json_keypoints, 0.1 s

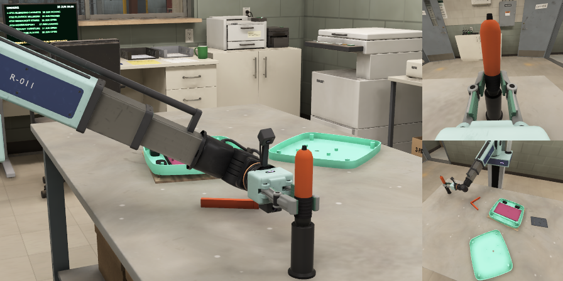R 594 -403 126, -1 -100 0, -100 1 0, 30. Base. Camera 56 -1239 473, 40 89 -23, 91 -41 -1
{"arm": {"points": [595.4, -282.9, 126.3, 618.9, -403.2, 126.2, 569.2, -402.6, 126.1]}, "base": [0.0, 0.0, 0.000]}

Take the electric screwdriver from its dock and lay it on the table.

{"arm": {"points": [595.3, -283.0, 126.1, 604.0, -403.1, 126.1, 583.9, -402.9, 126.1]}, "base": [0.0, 0.1, 0.000]}
